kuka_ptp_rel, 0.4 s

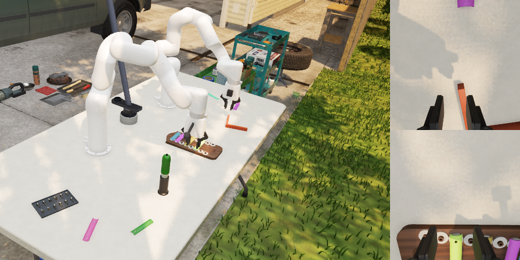R joints 30 11 0 128 0 40 118, 462 -95 87, 0 0 -100, -100 -4 0, 45. L joints 30 0 -46 144 0 36 81, 436 435 83, 0 0 -100, 99 11 0, 28. Camera 1058 -1475 1010, -35 80 -49, 88 46 12

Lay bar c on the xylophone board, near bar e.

L: PTP_REL {A1 -5.45, A2 8.96, A3 -6.07, A4 -6.59, A5 11.91, A6 1.76, A7 -19.64}
L: GRIP(24.4)
